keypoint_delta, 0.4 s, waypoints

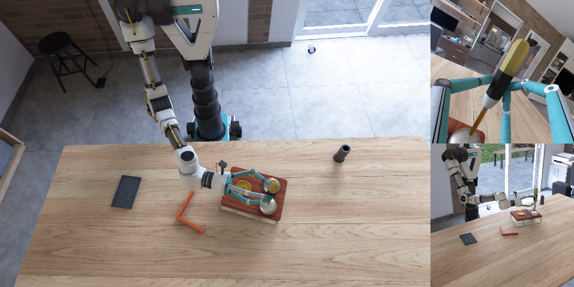R 114 819 268, 96 -7 -28, -28 1 -96, 19, tips 0 -23 198, 4 11 195, -3 11 195. Base. Camera 1808, -8 86 50, 100 9 0

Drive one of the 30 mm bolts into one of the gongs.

R503496497502505505499506496t500532488i480479487m520478488 B500500500
